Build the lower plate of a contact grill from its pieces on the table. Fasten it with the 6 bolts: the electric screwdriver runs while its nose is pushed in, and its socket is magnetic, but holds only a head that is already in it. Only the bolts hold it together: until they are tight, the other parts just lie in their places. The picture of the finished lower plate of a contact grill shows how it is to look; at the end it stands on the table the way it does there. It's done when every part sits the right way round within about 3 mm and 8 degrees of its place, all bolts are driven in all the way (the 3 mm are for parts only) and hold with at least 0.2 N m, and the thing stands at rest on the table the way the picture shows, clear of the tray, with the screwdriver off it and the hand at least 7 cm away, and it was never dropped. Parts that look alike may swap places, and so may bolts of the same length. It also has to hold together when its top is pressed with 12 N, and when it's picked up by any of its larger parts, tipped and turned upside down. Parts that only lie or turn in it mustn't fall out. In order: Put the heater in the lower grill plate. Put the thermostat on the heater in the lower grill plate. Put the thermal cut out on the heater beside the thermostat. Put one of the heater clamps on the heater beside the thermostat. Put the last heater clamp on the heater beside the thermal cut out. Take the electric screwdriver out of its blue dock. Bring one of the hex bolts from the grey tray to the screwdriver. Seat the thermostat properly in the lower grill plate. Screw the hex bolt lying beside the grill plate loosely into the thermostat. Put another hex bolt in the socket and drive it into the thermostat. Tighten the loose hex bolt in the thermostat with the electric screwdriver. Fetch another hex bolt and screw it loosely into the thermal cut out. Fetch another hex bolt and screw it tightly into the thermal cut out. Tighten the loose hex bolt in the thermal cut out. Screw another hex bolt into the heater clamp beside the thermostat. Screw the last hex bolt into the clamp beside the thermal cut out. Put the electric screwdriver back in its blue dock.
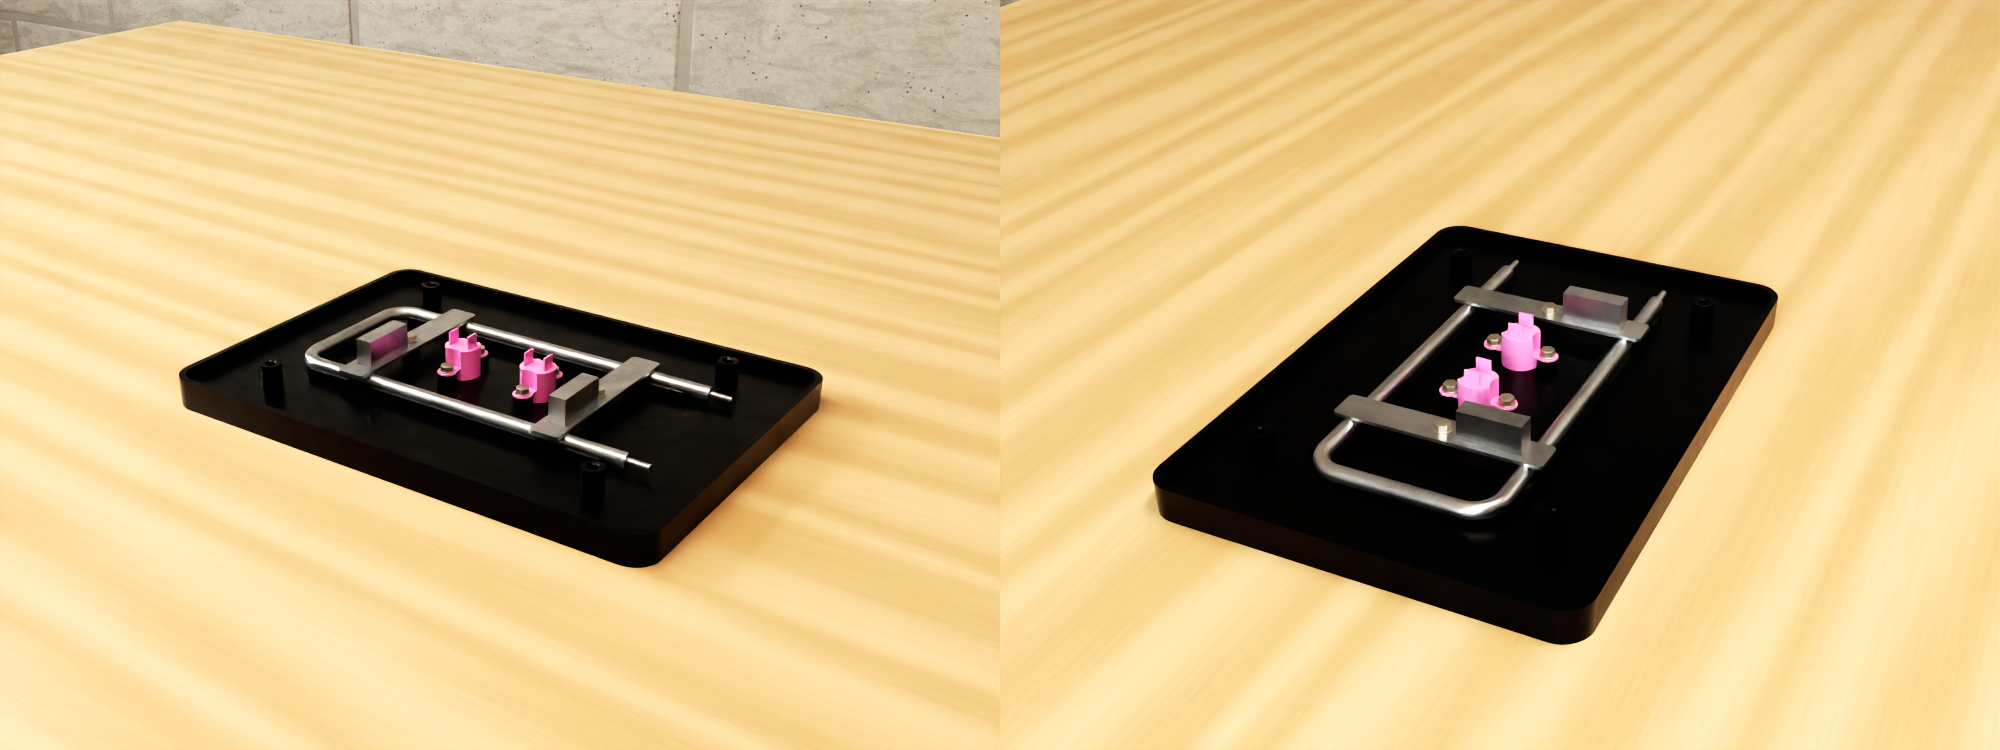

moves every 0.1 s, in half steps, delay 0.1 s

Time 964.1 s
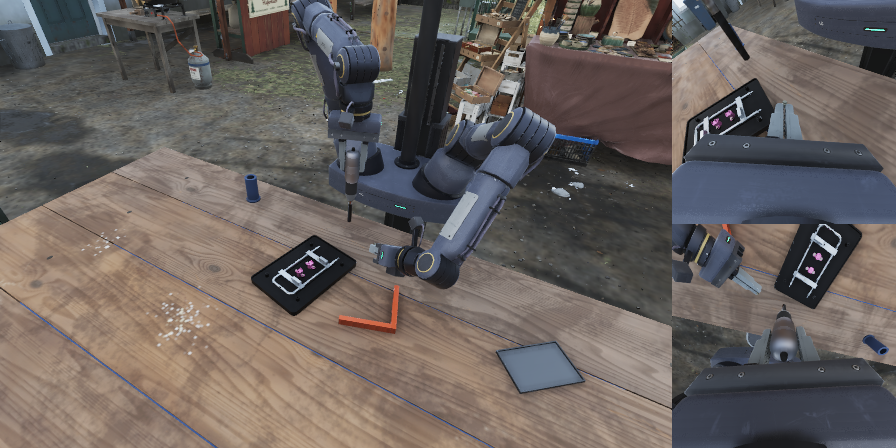C539 R512610438500600501401500517035e487542512 L525662427453543577587535534001e593578418

L443486548543482474500
L456486534531488481500
L473482520518494490500
L488482510509498495500
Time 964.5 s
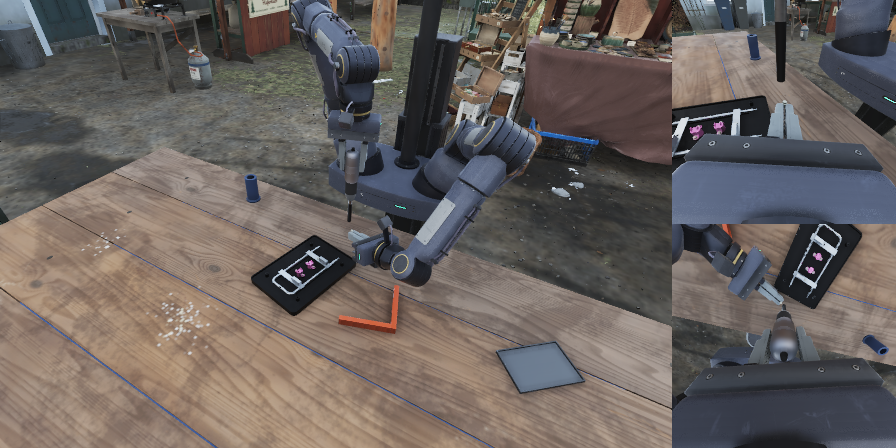C539 R512610438500600501401500517035e487542512 L513659437449527581585505552001e586583417

hold
hold
L501498502
hold
hold
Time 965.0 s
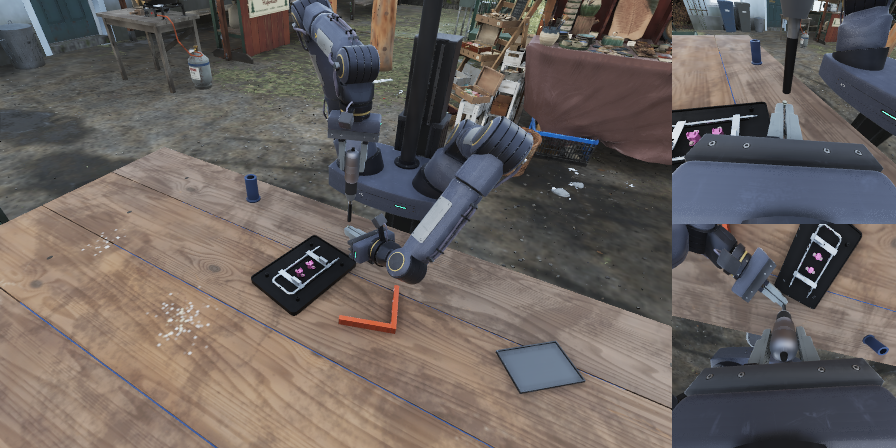C539 R512610438500600501401500517035e487542512 L512657438448525582585501553001e585582417

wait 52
L500496500
L502490499
L503482497
L503478500
L501480502
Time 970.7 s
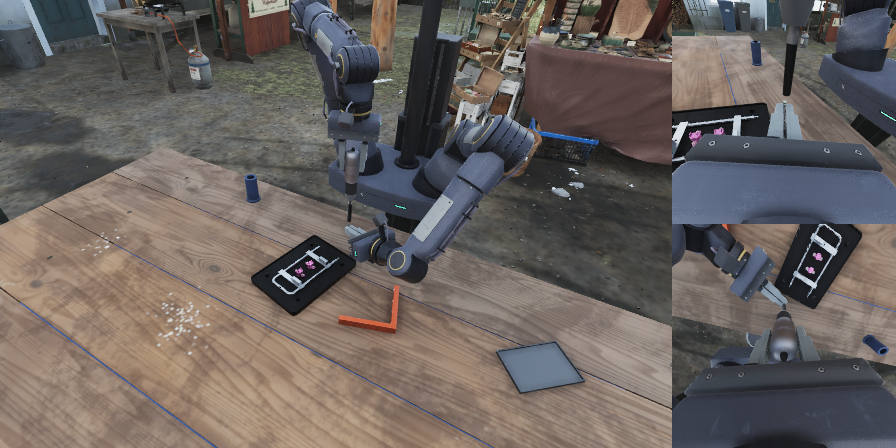C539 R512610438500600501401500517035e487542512 L512655438448525582585501553001e586581418

L501486502
L501490502
L501494502
L501494502
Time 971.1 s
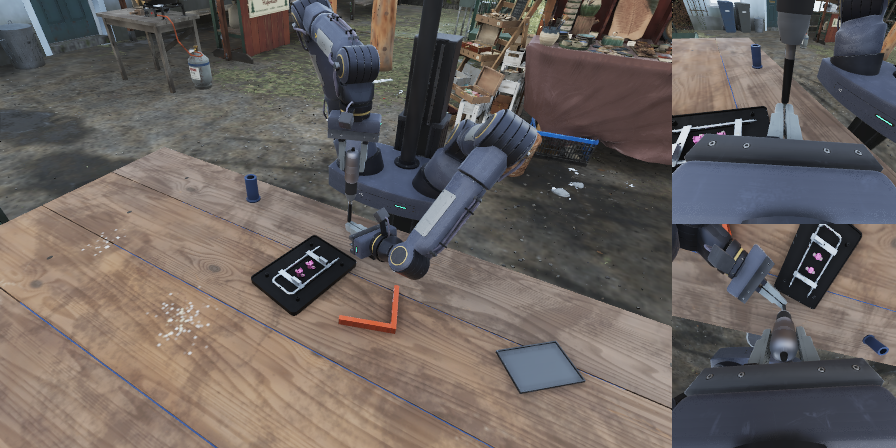C539 R512610438500600500401500517035e487542512 L512652437449525582585501553001e586579418

hold
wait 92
L500498503500500500515
L500500503500500500507
hold
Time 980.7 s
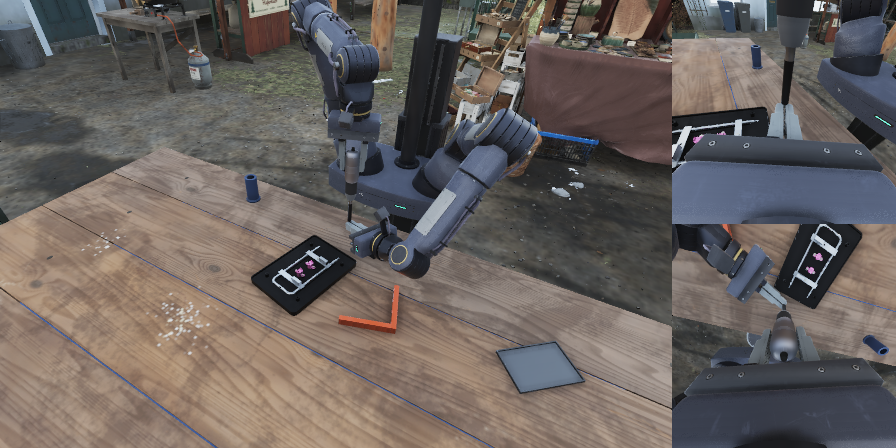C539 R512610438500600501401500517035e487542512 L512652438449525582585501553001e587579419

hold
L501498502
L505498496
L509498489
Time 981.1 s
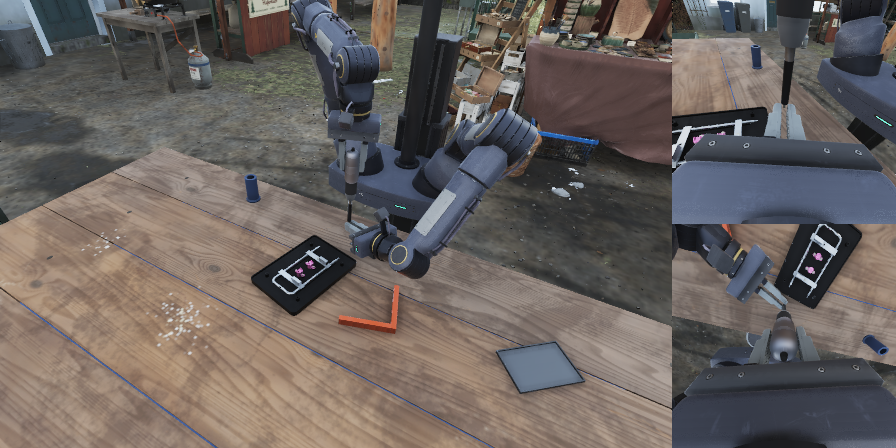C539 R512610438500600501401500517035e487542512 L512652438449525582585501553007e587579419

L516498479494500500500
L522500474485500497500
R496498498 L527504473468504493500
R488502495 L528510474450508490500
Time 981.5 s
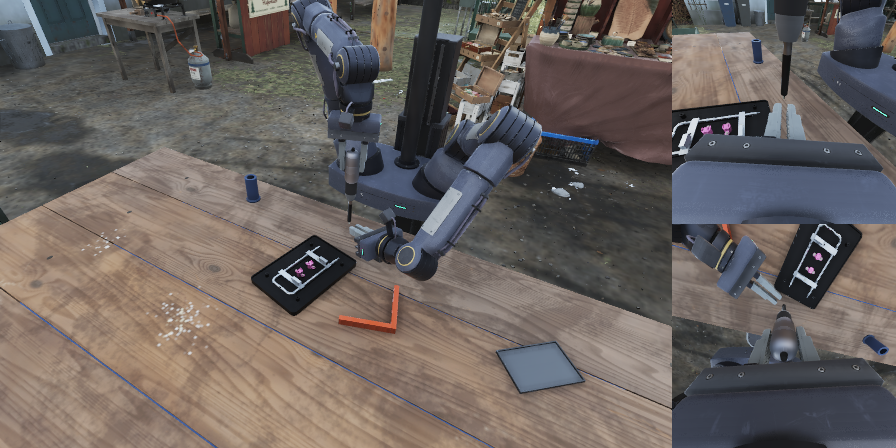C539 R512610438500600501401500517035e487542512 L516652432449532580585503553007e588577419

R473506483 L528514477437512485500
R458510472 L530514477431516483500
R443516459 L532512479428520479500
R428524448 L533512477431522477500
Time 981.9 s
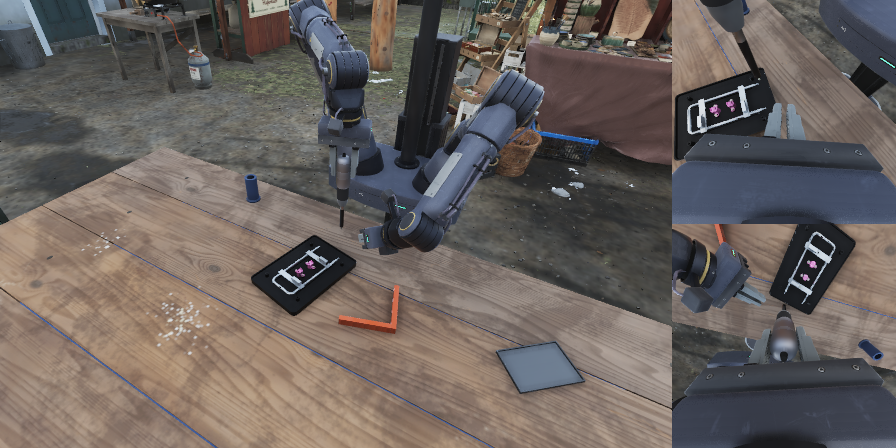C539 R504613432500600501401500517035e485545507 L523655427464574557591516537007e588560432

R421528443 L532510476431524474500
R424530444 L532510473433526473500
R425530445 L532506476438526473500
R424528446 L529502478448522473500
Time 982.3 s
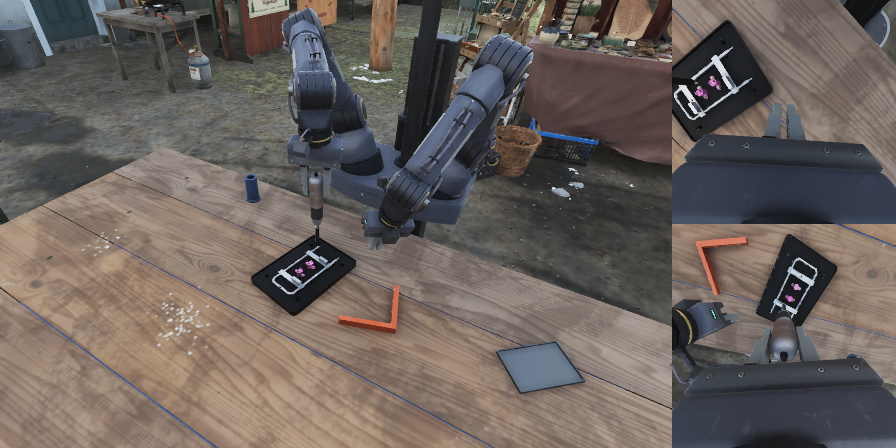C539 R490619421501600501401500517035e482550500 L529657422484596525598512516007e585551443

R433524452 L521500485461516478500
R449524461 L514498491474510485500
R469528476 L509498495488506492500
R484534487 L504498499495502497500
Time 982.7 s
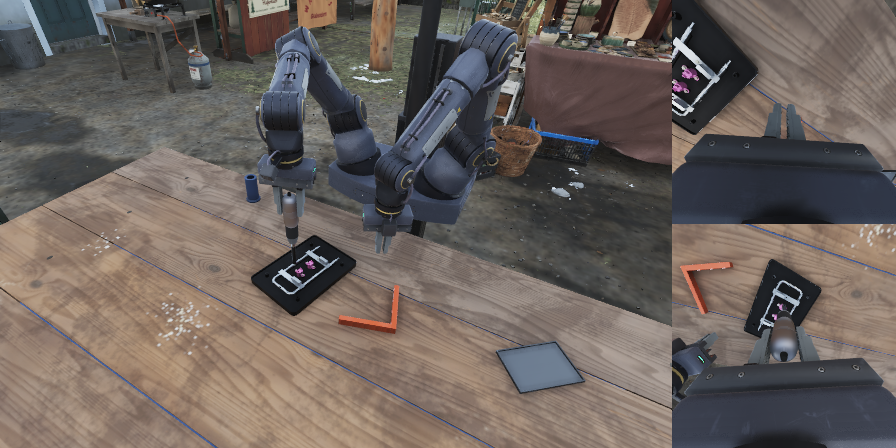C539 R477625411501600501401500517035e479559490 L532657419499600501600501504007e580546453

R493534495
R500524500
R501516502
R501506502
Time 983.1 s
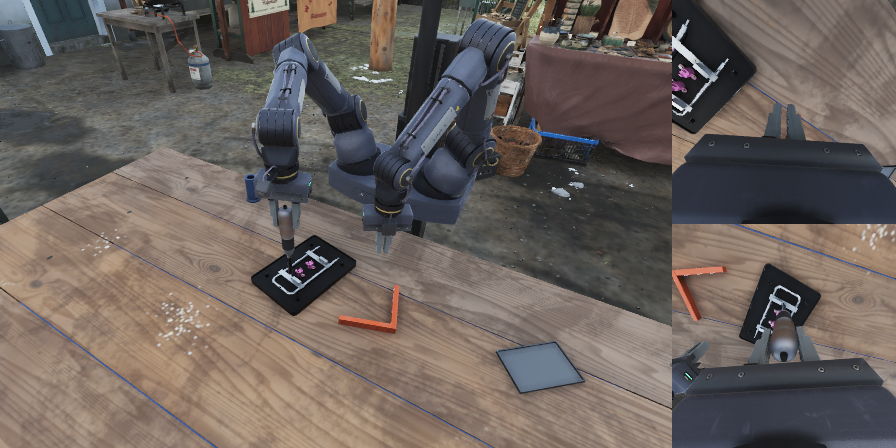C539 R475632410500600501401500517035e478561488 L533657418499600500600501503007e579546454

hold
R501498502
hold
hold
hold
R501496502
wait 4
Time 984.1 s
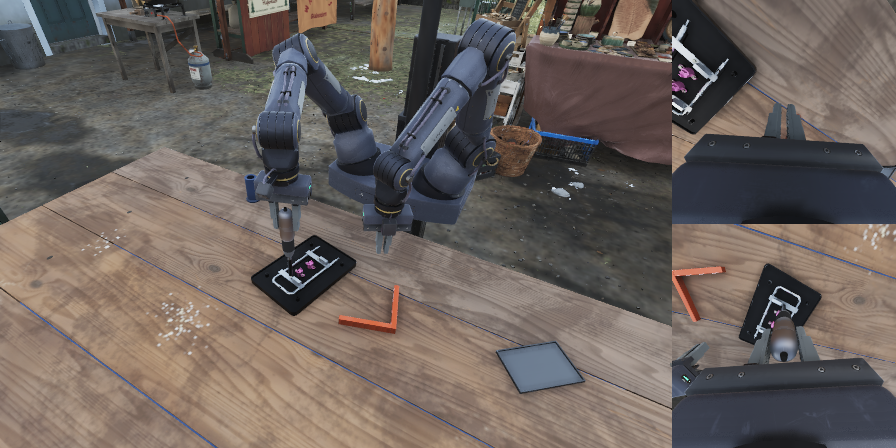C539 R475633410500600501401500517035e477562488 L533658418499600500600501503007e579546454

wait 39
R501498502
R502500499
R502502499
R501504502
R500504503
R500502503
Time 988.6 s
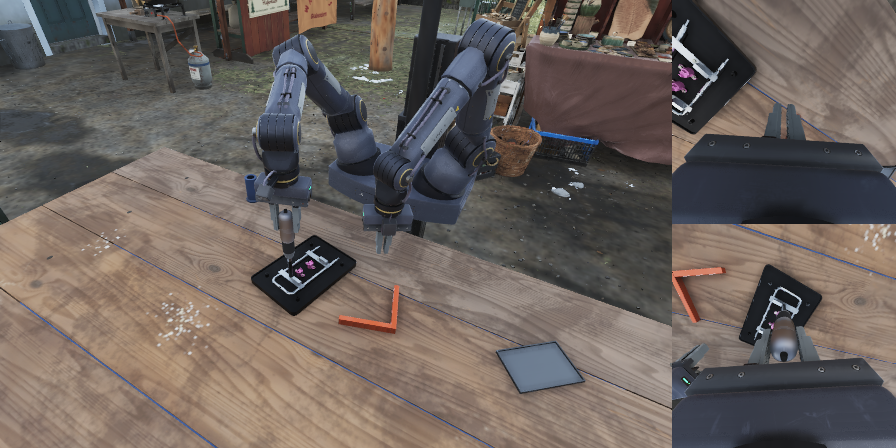C539 R475634409500600501401500517035e477562487 L533658418499600500600501503007e579546454

R501500502
hold
hold
hold
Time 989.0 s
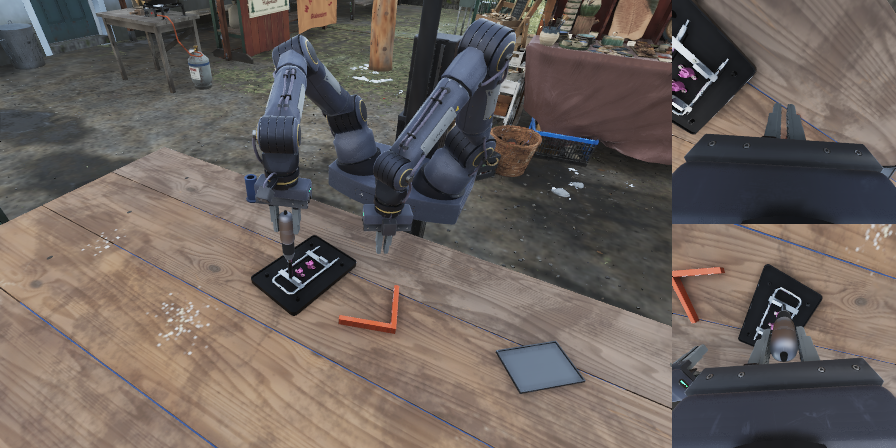C539 R475634409500600501401500517035e477563487 L533658418499600500600501503007e579546454

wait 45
R500498503
R500500503
R500502503
hold
hold
hold
hold
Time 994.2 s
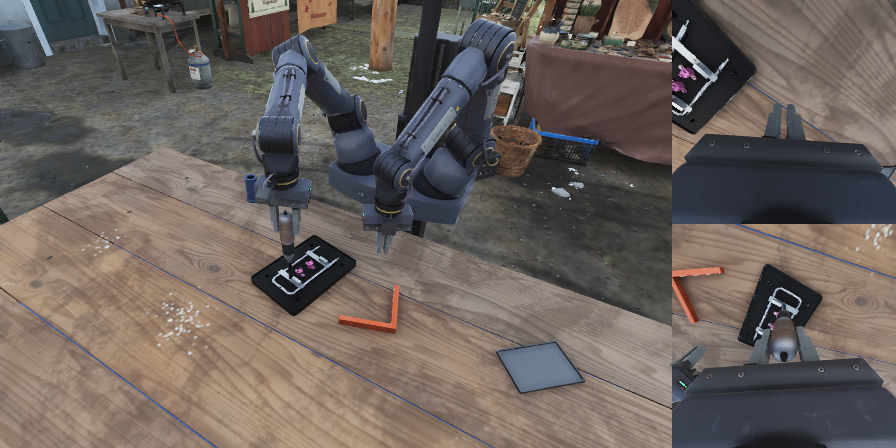C539 R475635410500600501401500517035e477563487 L533658418499600500600501503007e579546454

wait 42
R501500504
R504500507
hold
hold
R501500502
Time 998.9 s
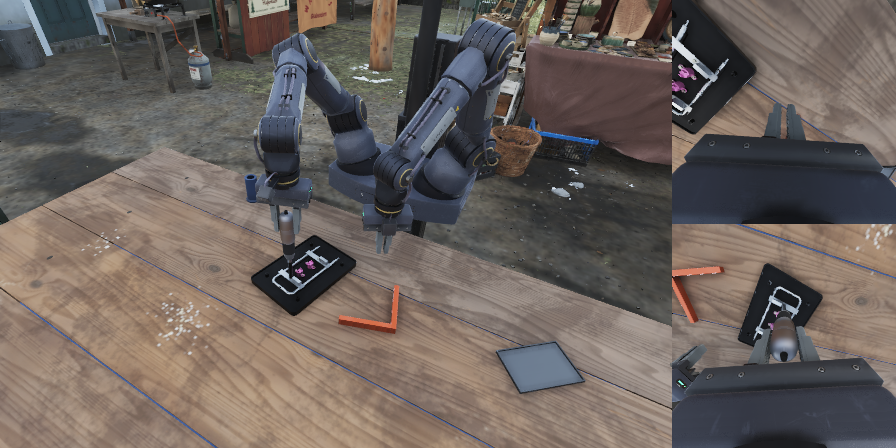C539 R475635410500600500401500517035e477562488 L533658418499600500600501503007e579546454

R500500500
hold
hold
hold
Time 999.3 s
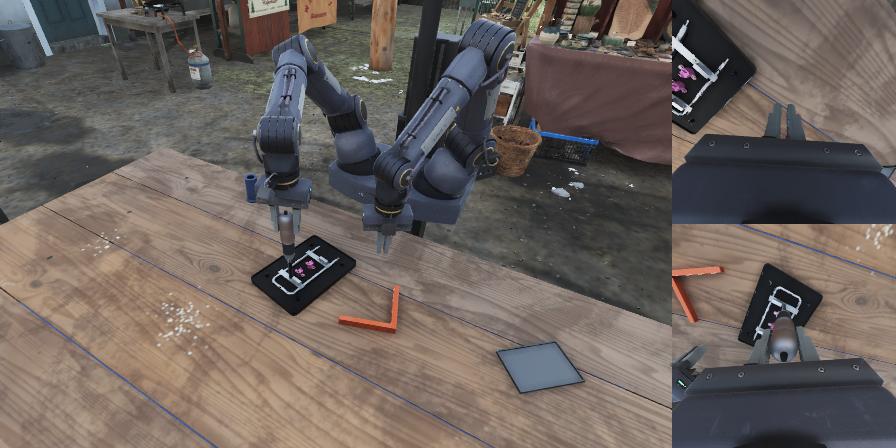C539 R475635410500600500401500517035e477562487 L533658418499600500600501503007e579546454

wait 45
R501502502
R501504502
R501506502
R501506502
R501506502
hold
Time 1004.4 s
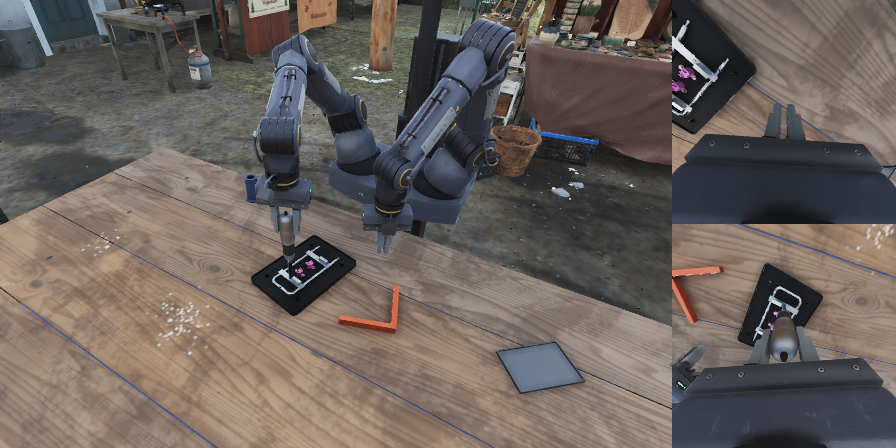C539 R475635410500600501401500517035e477562487 L533657418499600500600501503007e579546454

hold
hold
hold
R501506502
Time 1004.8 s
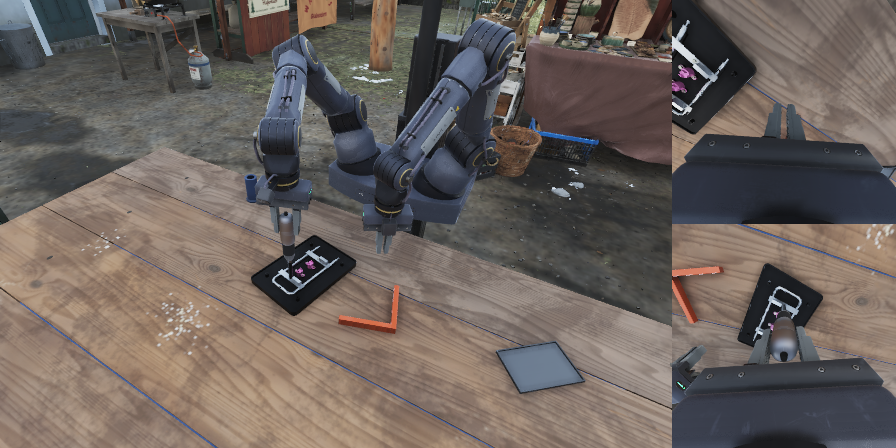C539 R475636410500600501401500517035e477563487 L533658418499600500600501503007e579546454

hold
hold
hold
hold
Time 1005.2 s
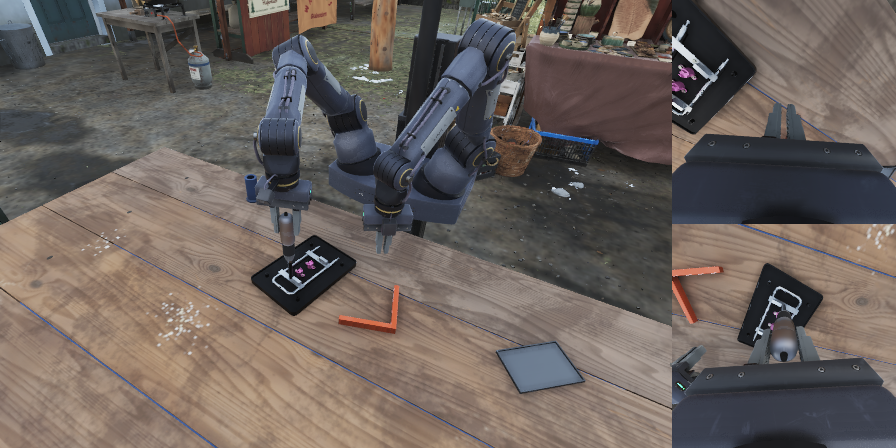C539 R475636410500600501401500517035e477563487 L533658418499600500600501503007e579546454

hold
R501504504
hold
R500504503
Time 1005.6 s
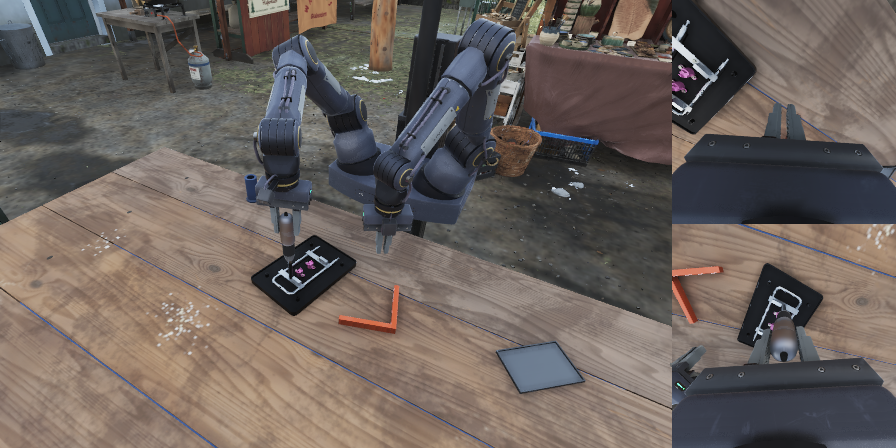C539 R475636410500600500401500517035e477562487 L533658418499600500600501503007e579546454

hold
R501504502
hold
R501504502
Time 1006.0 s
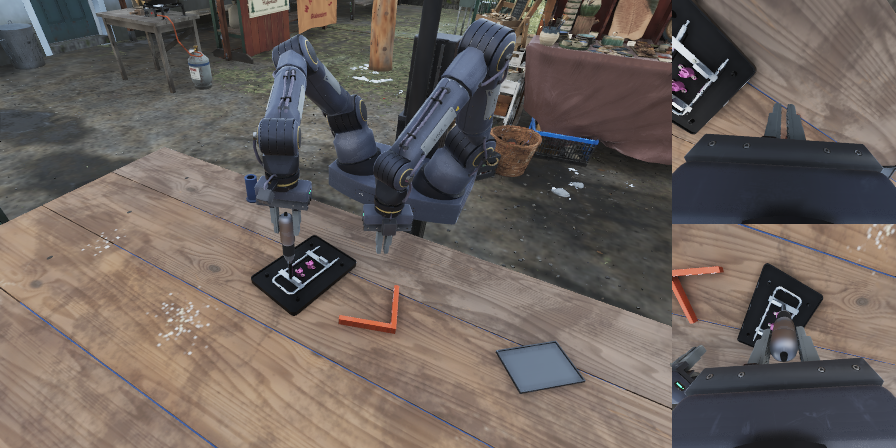C539 R475636410500600500401500517035e477563487 L533658418499600500600501503007e579546454

R501506502
hold
R501506502
R501506502
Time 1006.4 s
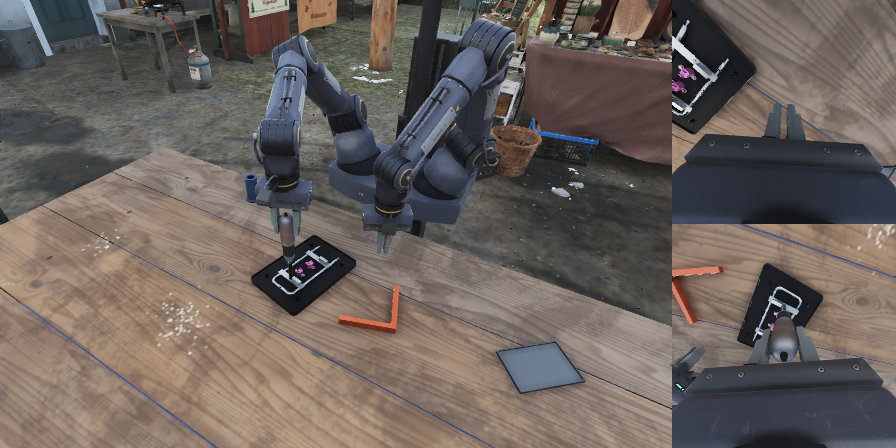C539 R475636410500600501401500517035e477563487 L533657418499600500600501503007e579546454

hold
hold
hold
hold
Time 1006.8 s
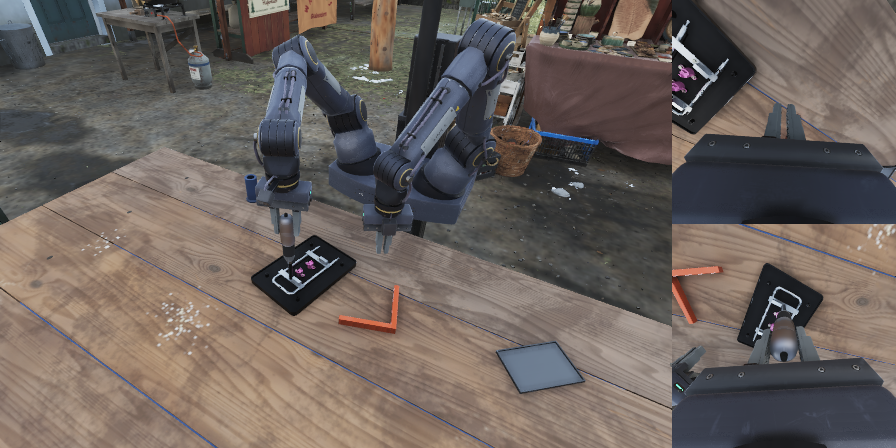C539 R475636410500600501401500517035e477563487 L533657418499600500600501503007e579546454

hold
hold
hold
hold
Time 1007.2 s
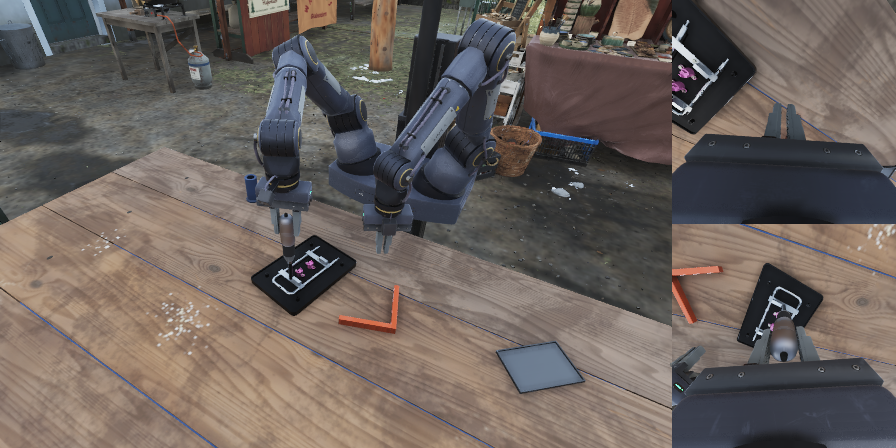C539 R475636410500600501401500517035e477563487 L533657418499600500600501503007e579546454

hold
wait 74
R503502503 L498500501500502500540
R503494503 L494500500500508500540
R501480504 L487498497500516500540
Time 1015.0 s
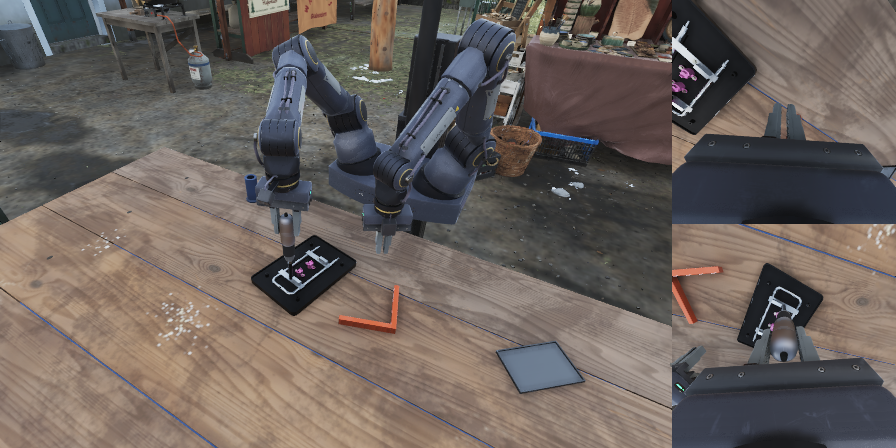C539 R475636410500600500401500517035e477563487 L532658418499600500600501502007e579546454

R500458506 L476500496500530500540
R496434511 L464500494500546500537
R489434527e492480528 L451504491500562500500
R480448551 L442506486500572500500
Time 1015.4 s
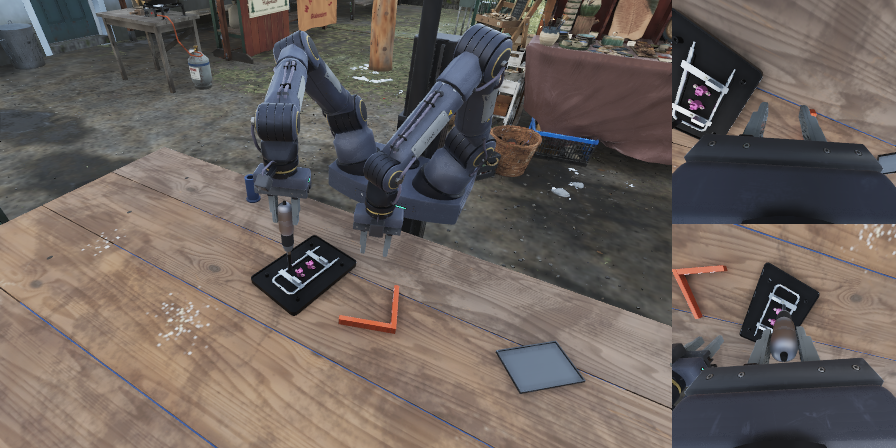C539 R475627411500600501401500517035e478561489 L526658417500600501597500476051e577548451

R466460578 L436506483500578500500
R460470596 L433504483498580501500
R456478603 L436504483498580501500
R456480600 L437504485500578500500
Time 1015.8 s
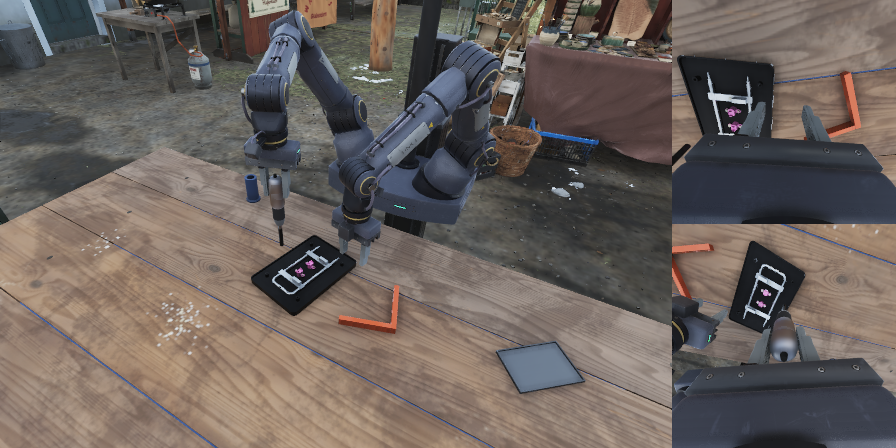C539 R467620428500600500401500517035e474552503 L513659414500600500569500428053e571555445

R454482598 L435504484500578500500
R454484598 L432504484500580500500
R456482600 L431506483500582503500
R459480600 L433508483500580503500
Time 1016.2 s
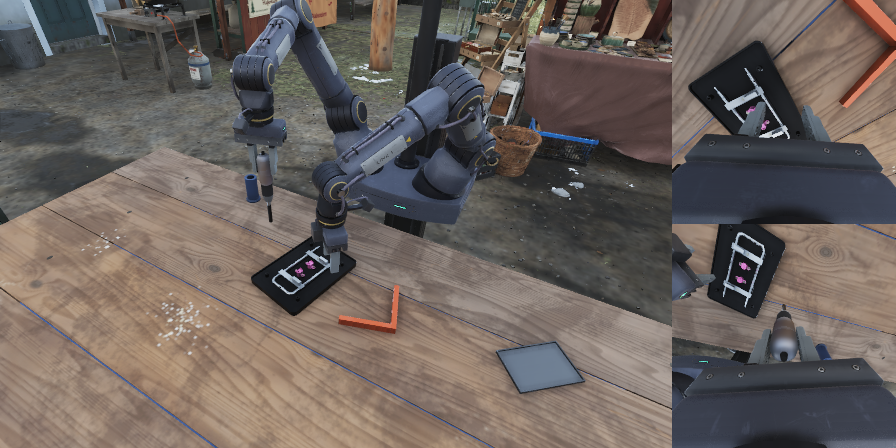C539 R458617448500600500401500517035e473545522 L499660410501600501519500402053e563564439

R460480599 L436508483498578501500
R460480599 L436506486500578500500
R459478600 L436508486500578500500
R458476603 L442514486498572501500
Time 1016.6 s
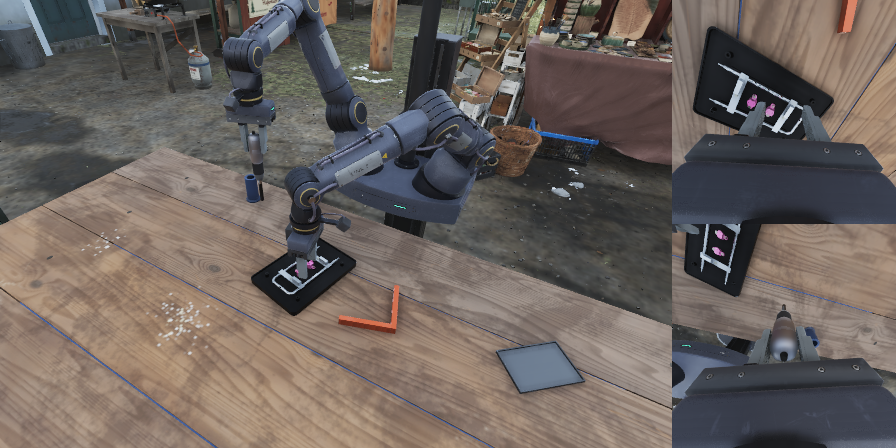C539 R449614469501600500401500517035e477541539 L485662407501600501463501407053e554576435

R460478599 L458528491498552501500
R463480596 L474540493498534501500
R463480596 L486538496500518503500
R463484593 L494526500
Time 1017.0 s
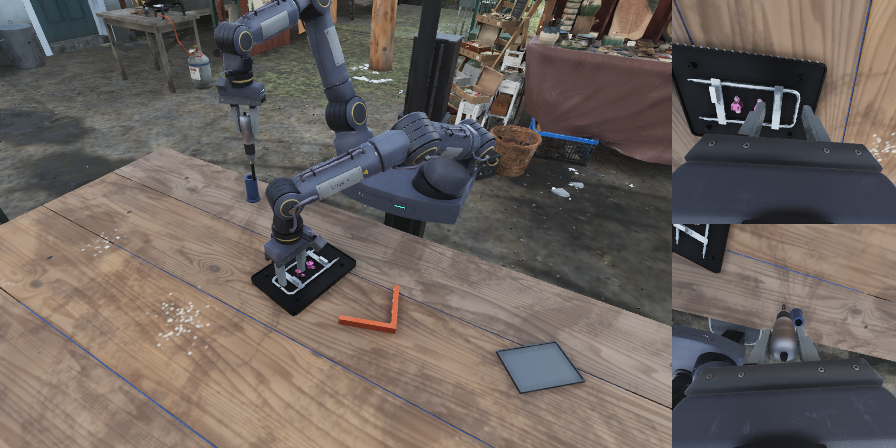C539 R440610489501600500401501517035e484539552 L477668405501600500434501425053e546588435

R469498578 L500512500
R476516559 L503504500500500500500
R489534533
R499548517
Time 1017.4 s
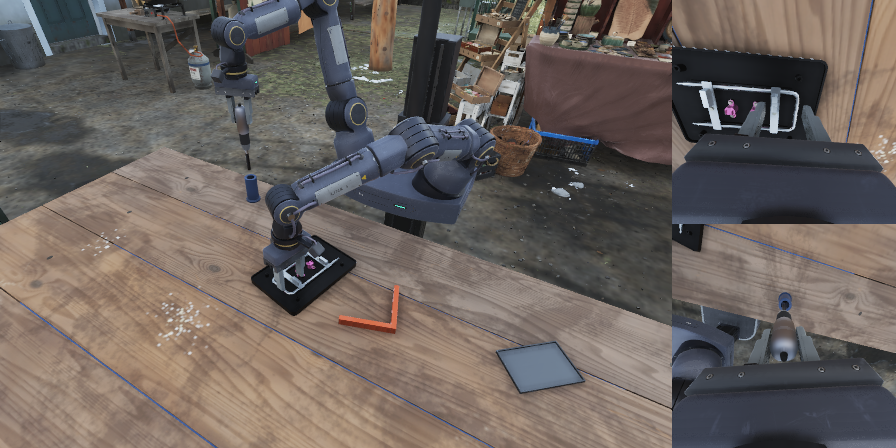C539 R434612504501600500401501517035e490538557 L476671405500600500433500426053e545591435

R502556506
R500558500
R499556498
R501556502
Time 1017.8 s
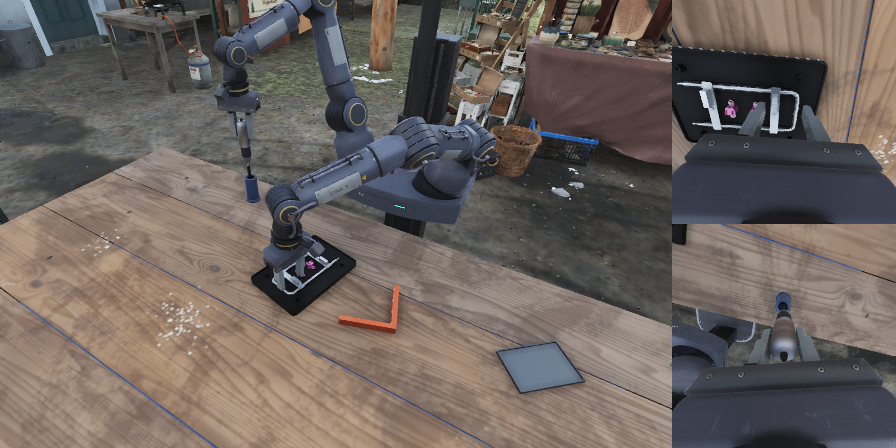C539 R433624504500600501401500517035e488538556 L476671405500600500433500426053e545591435

R505552503
R505546503
R503532500
R502522499
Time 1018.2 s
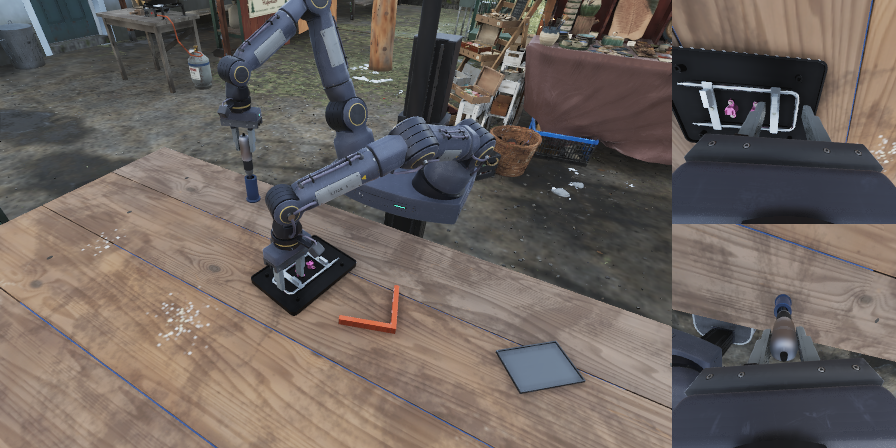C539 R433635505500600501401500517035e484539553 L476671405500600500433500426053e545591434

R503514500
R504512502
R504514502
R503516500
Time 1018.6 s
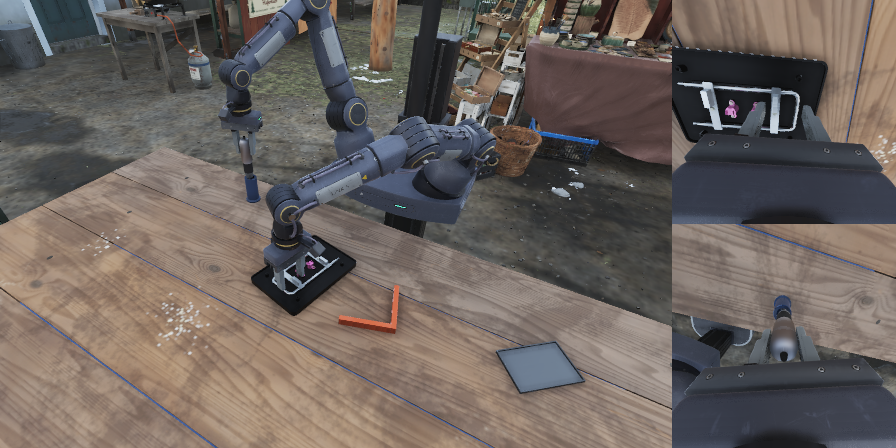C539 R433636505500600501401500517035e483539552 L476671405500600500433500426053e545591435

hold
hold
hold
hold
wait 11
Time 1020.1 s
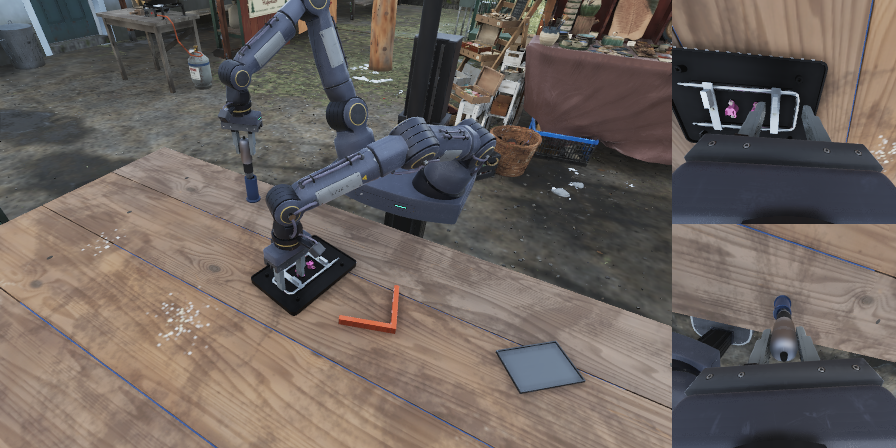C539 R433636504500600501401500517035e483539551 L476671405500600500433500426053e545591435

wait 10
R504518502
R506522500
R506524500
R500498503500500500500
R500498503499500498500
R500498503
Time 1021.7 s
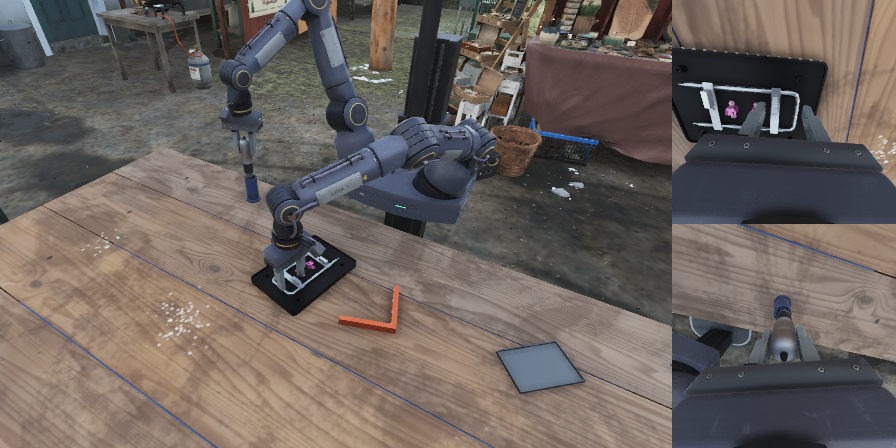C539 R433636504499600502401499517035e483539552 L476671405500600500433500426053e545591434

hold
hold
hold
hold
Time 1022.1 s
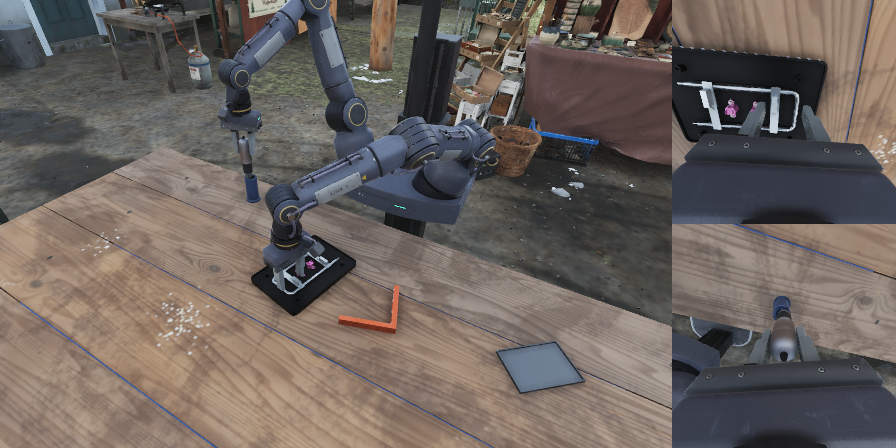C539 R433636504499600501401499517035e483539552 L476671405500600500433500426053e545591435

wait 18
R503502500499500498500
R503504500
R506508500
R501498502500500500500
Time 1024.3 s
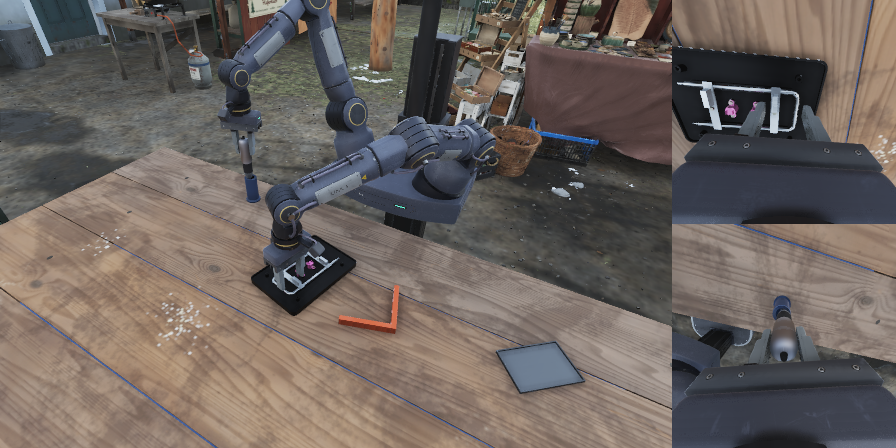C539 R433636505500600500401500517035e483539552 L476671405500600500433500426053e545591435

hold
hold
hold
hold
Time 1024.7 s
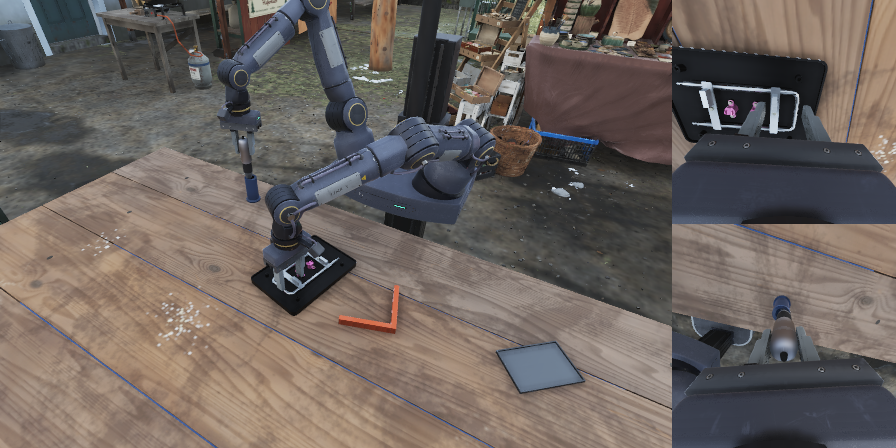C539 R433636505500600500401500517035e483539552 L476671405500600500433500426053e545591435

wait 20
R503500500
R506504500
R506508500
R501496502
hold
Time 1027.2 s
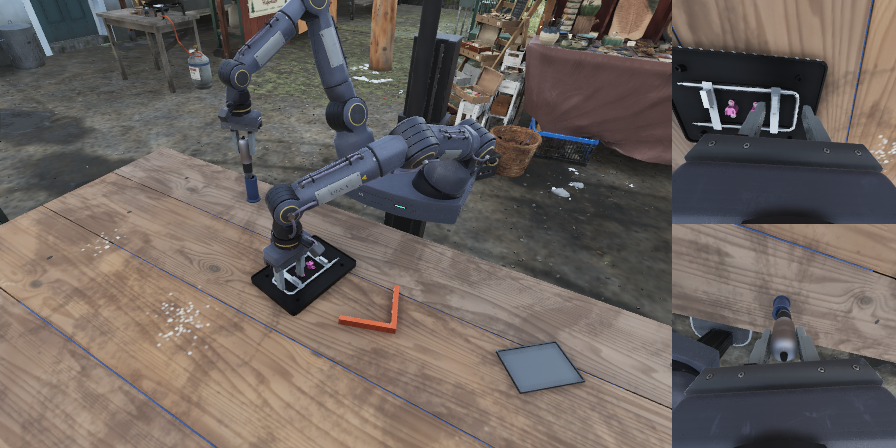C539 R433636505499600501401499517035e483539552 L476671405500600500433500426053e545591435

hold
hold
hold
hold
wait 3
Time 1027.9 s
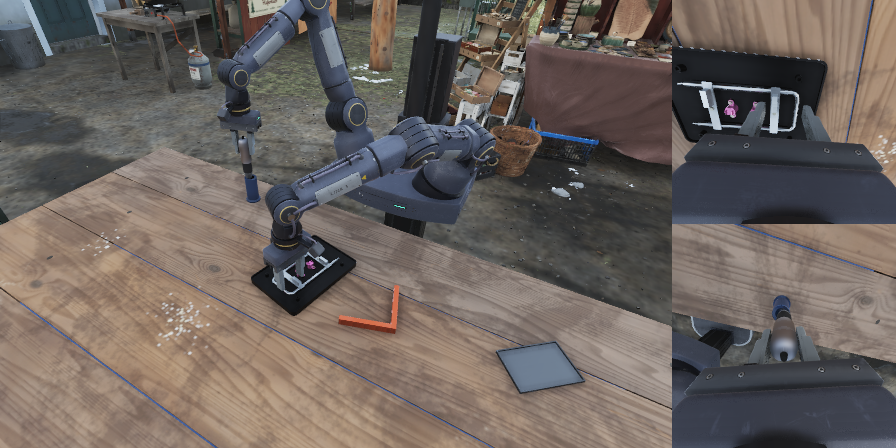C539 R433636505500600500401500517035e483539552 L476671405500600500433500426053e545591435

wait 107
R504496502
R506492500
R507492499
R510494497
R509500498
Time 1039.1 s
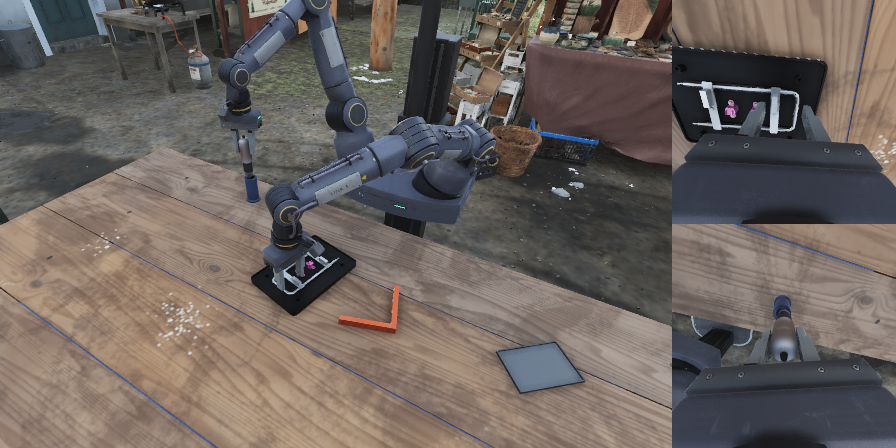C539 R433636505500600500401500517035e484539552 L476671405500600500433500426053e545591434

R506504500
R503506500
R503506500
R503504500
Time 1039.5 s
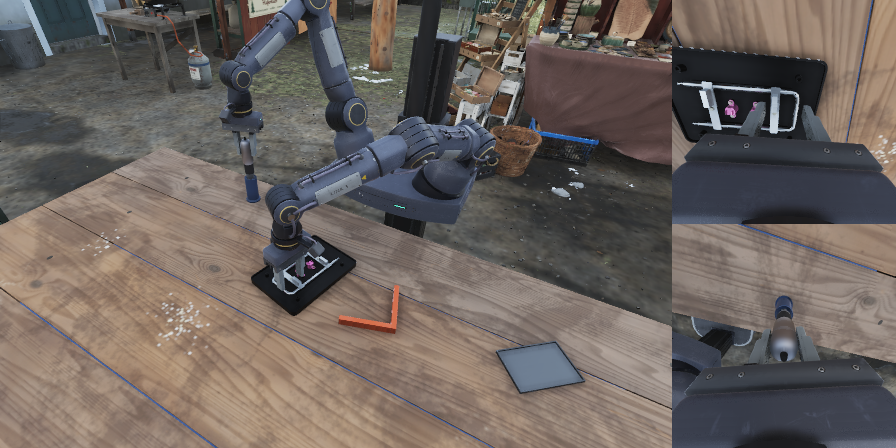C539 R434637504500600500401500517035e483539552 L476671405500600500433500426053e545591435

R501504502
hold
hold
R503496500500500500500
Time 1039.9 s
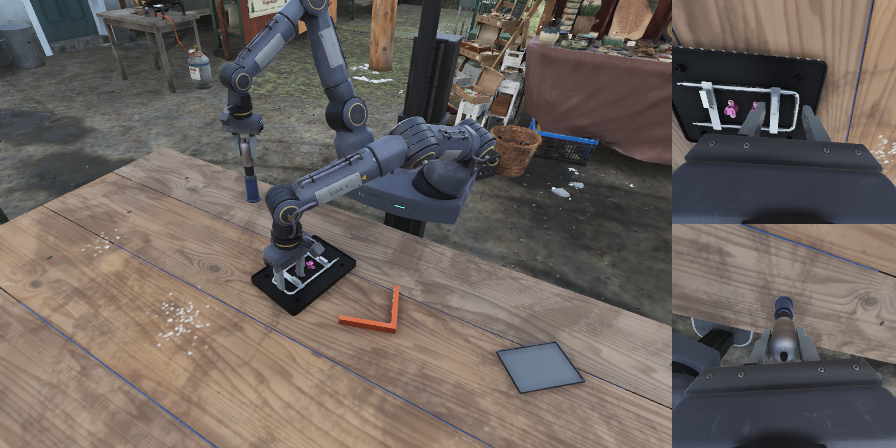C539 R434639504500600500401500517035e483539551 L476671405500600500433500426053e545591434

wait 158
R503496503500500500522
R503498503
R503498500
R503498500
hold
